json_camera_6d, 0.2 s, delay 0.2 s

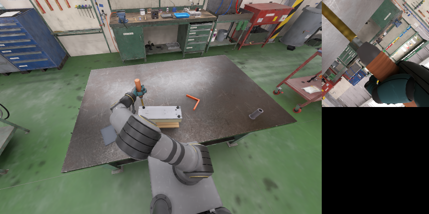R -79 -115 655, 91 -29 30, -41 -71 57, 0, tips 29 54 86, 16 30 59, 4 29 58. Base. Camera 1544, 0 -59 -80
{"arm": {"position": [-0.079, -0.115, 0.655], "rotation": [-0.049, 0.637, 0.770, -0.412, -0.715, 0.565], "gripper": 0.000, "thumb": [0.029, 0.054, 0.086], "index": [0.016, 0.030, 0.059], "middle": [0.004, 0.029, 0.058]}, "base": [0.000, 0.000, 0.000]}

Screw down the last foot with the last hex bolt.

{"arm": {"position": [-0.077, -0.128, 0.667], "rotation": [-0.066, 0.720, 0.691, -0.414, -0.650, 0.638], "gripper": 0.000, "thumb": [0.027, 0.059, 0.082], "index": [0.018, 0.038, 0.046], "middle": [0.004, 0.040, 0.047]}, "base": [0.000, 0.000, 0.000]}
